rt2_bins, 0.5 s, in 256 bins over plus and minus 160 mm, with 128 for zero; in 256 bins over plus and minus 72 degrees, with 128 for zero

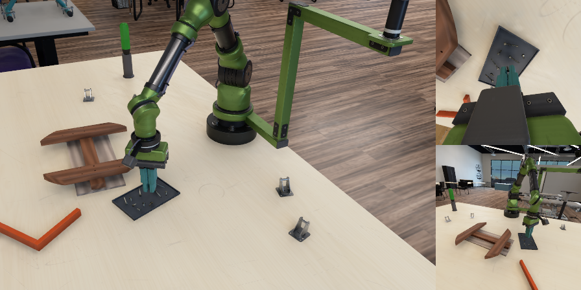R 361 204 41, 0 0 -100, -83 56 0, 6. Camera 602 977 674, -42 -74 -54, -88 47 3

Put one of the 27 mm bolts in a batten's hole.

0 128 127 110 128 127 128 201
